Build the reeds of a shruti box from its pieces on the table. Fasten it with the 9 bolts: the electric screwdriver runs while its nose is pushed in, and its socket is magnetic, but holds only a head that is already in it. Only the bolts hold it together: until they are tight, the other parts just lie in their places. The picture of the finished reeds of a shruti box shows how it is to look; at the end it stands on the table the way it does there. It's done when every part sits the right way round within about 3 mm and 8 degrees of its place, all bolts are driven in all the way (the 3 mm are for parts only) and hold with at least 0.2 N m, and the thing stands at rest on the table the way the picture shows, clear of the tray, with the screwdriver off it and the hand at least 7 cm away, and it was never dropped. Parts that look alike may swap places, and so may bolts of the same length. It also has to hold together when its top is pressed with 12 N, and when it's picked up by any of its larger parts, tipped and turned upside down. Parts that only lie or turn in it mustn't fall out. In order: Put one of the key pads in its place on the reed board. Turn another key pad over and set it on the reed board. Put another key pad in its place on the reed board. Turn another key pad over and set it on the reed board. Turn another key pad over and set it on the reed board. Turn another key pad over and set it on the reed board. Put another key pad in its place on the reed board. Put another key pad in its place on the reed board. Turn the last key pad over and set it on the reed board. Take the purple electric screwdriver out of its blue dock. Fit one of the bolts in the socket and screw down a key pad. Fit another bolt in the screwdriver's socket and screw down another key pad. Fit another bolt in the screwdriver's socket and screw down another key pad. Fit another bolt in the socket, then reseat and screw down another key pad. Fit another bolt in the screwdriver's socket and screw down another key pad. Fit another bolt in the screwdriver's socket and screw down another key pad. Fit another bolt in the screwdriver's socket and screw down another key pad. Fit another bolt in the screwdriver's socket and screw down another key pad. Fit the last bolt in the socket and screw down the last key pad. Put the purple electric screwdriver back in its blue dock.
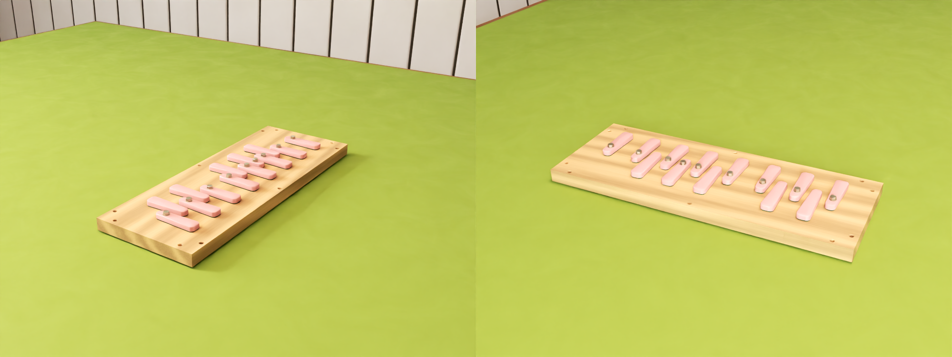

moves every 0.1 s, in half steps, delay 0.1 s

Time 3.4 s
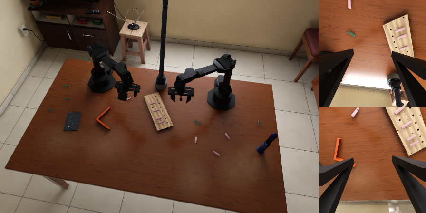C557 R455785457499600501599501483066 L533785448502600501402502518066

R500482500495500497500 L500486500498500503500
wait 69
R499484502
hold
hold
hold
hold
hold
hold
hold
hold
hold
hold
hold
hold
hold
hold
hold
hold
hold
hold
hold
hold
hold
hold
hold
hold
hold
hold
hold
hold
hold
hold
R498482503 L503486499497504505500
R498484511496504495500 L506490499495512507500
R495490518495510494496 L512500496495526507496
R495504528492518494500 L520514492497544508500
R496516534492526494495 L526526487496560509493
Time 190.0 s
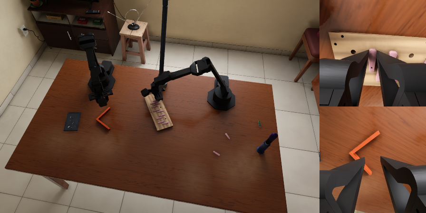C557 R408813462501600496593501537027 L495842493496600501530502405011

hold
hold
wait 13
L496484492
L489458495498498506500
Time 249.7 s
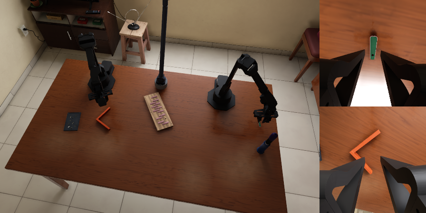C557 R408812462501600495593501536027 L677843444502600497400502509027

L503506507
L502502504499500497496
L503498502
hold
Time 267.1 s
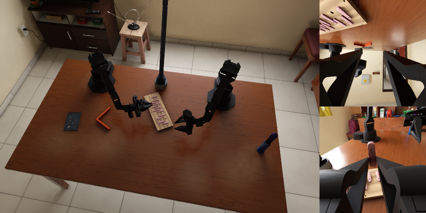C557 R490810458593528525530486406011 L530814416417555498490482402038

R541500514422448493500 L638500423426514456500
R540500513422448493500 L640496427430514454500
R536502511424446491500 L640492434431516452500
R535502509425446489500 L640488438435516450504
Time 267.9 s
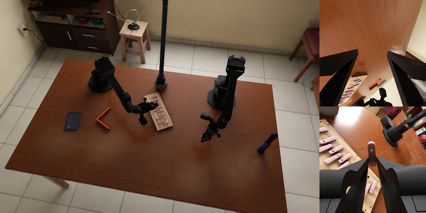C557 R499817461575551542564428474011 L573818396450579463448439440050

R528506498427440489500 L650458462450520439500
R528504495429440487500 L648456468452520436505
R527504492430438488500 L649454474457520432500
R528502490430438488500 L649450481461522430500
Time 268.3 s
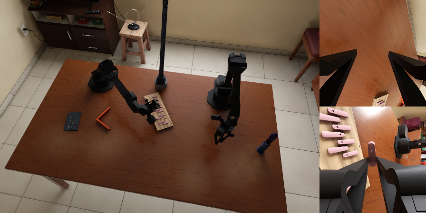C557 R503821461563564543560424525011 L596815390473581448423449462055

R528500488432436490500 L649444488464522429500
R529498486434436491500 L644440495468520430504
R527498485434434491500 L629440499472518435500
R527496482435434492500 L607444500478514444500
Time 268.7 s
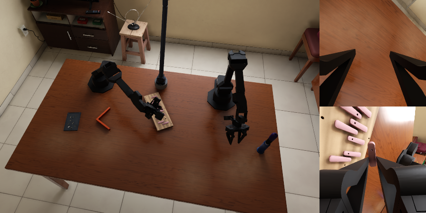C557 R506825459552577538541439568011 L619809389496577437405478479059

R528492480434434494500 L579452501483512457500
R528490478436434495500 L557460502487508469500
R529486476436432497500 L538466502490506479500
R529484476438432499500 L524470500
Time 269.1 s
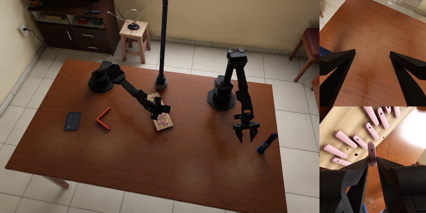C557 R509827456541587527509466594011 L631805389508573432401499486059

R528482473440432500500 L514474500493502493500
R527486475444438500500
R524508480457452502500 L506476499492500497500
R518524488470468501500
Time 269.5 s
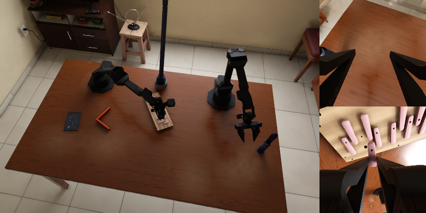C557 R511829452532594513473496596011 L633804389510572432401502488059

R513528495483482500500
R511522498
R506516502
R506508502498498496500
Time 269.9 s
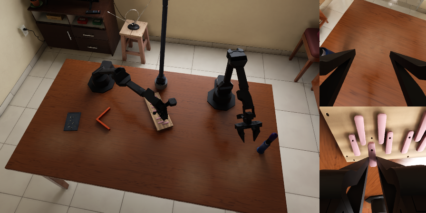C557 R513835450529595508464503593011 L633804389510572431401503488059

hold
hold
R508484503498498496500
hold
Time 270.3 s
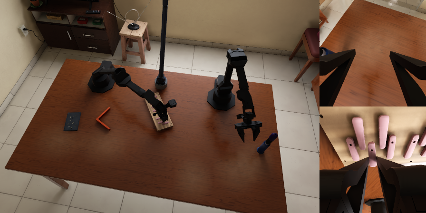C557 R513838451529595508464503593011 L633804389510572431401503488059

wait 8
R509476501496498495500
R510470500495498494500
hold
R509472501
R508476503
R506476502
L504478498
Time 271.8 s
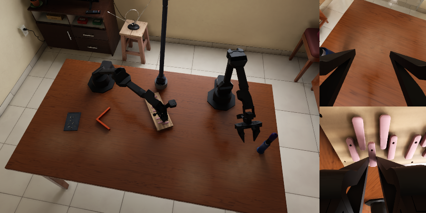C557 R513839450529595508464504593011 L633804389510572431401503488059

hold
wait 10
R510462500
R507466500
R507468500
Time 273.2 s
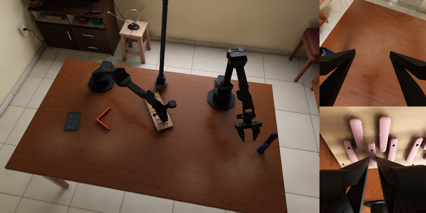C557 R512840451529595508464504593011 L633804389510572431401503488059

R507472500
R508468498
R510466500
R510464500
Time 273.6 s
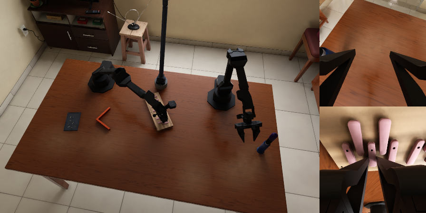C557 R512842451529595508463503593011 L633804389510572431401503488059

R512464501
R511466502496498492500
hold
hold
hold
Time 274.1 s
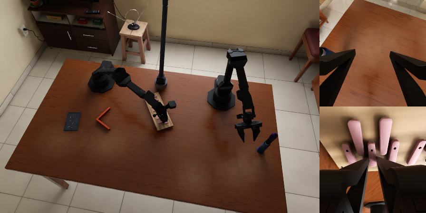C557 R512842451530595507463504593011 L633804389510572431401503488059

hold
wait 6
R509466501496498495514
R509466501496498495513
hold
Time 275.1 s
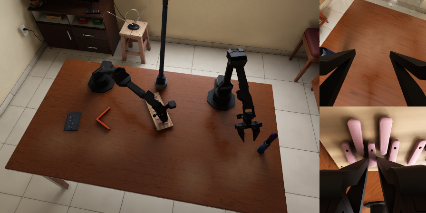C557 R512842451530595508463504593020 L633804389510572431401503488059

hold
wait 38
L505482493489500498500
L505486486485500497500
L506492480481498496500
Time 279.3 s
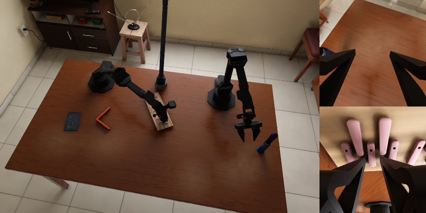C557 R512842451529595508463504593024 L633804389510571430401503488059

L508500474475498495500
L509510470469498496500
L507514468465500495500
L509512470460498494500
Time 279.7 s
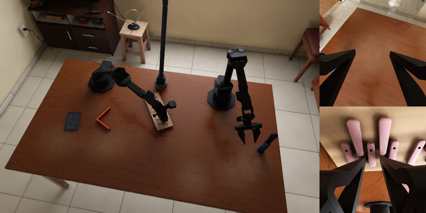C557 R512842451529595508463504593024 L634806385512562422401503487059

L511510476456498494500
L513506485452496492500
L503502492450498492500
L503496502450498492500
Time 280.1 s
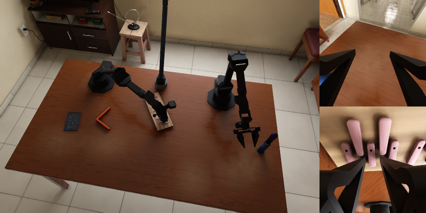C557 R512842451529595508463504593024 L635809382515542411401503485059

L499490512452498492500
L498486520454500493500
L496482527457500492500
L496480531460500492500
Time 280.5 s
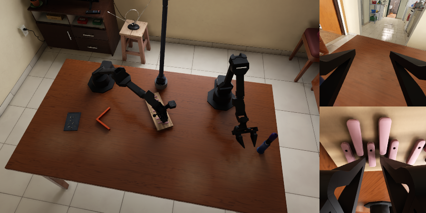C557 R512842451529595508463504593024 L635809384516518403401503484059

L497478532466498493500
L497480529472498495500
L497482522479498495500
L497486515485500497500
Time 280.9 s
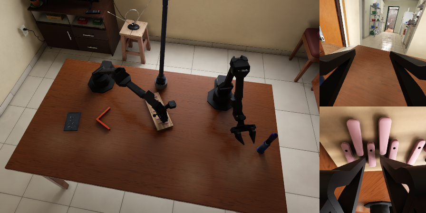C557 R512842451529595508463504593024 L635807389517501402402503483059

hold
hold
hold
hold
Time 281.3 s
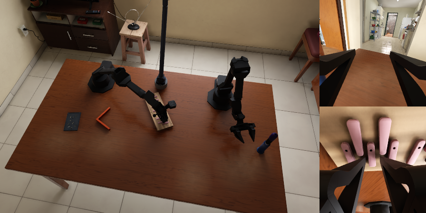C557 R512842451529595508463504593024 L635806390517497402402503483059

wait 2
R510464500
R509446497495500494500 L508486503495498497500
R510424492494500491500 L520478509493494495500
R503390485494506491500 L547476516495486494500
R492362473494512491503 L577476522493478495500
R459364447497530493500 L601476530493472495500
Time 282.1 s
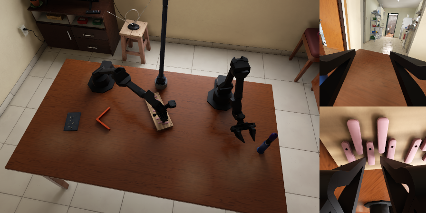C557 R512839451528595509464502593024 L638806391521496402402505479059

R425384419499546497500 L612478535495470497500
R397410395501562498495 L600478538495472497500
R380428386504568501494 L585480535495476497500
R375438392504570501500 L561482528495482497500
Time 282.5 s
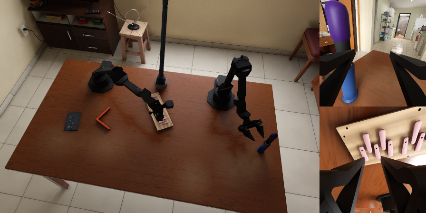C557 R501828441528596505488499599021 L654805396536496407407505464059

R376442405504570501500 L544482521495486497500
R374442418503570499500 L528482512
R370442425503570499500 L519482508495494497500
R367440428503570499500 L513482506
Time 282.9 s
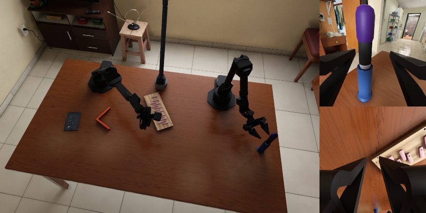C557 R482826427525597500527493596021 L661805399542496409409505458059

R365442431502572501503
R362444439500572500500
R359446447500572500494
R356448455501572498500
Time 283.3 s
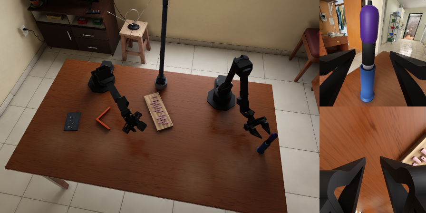C557 R460824417521598496562489577024 L662805399543496410410505457059

R351450458501574498500
R347450468500574500500
R344450476500574500500
R344450483500574500500
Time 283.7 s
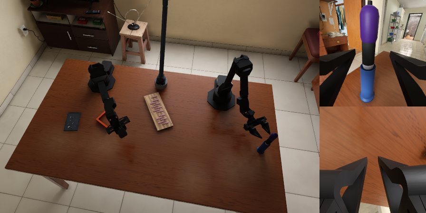C557 R437823412517598493588488545018 L662805399543496410410505457059

R344452490500576500500
R345456500500576500503
R347460511500578500497
R348462519499578502500
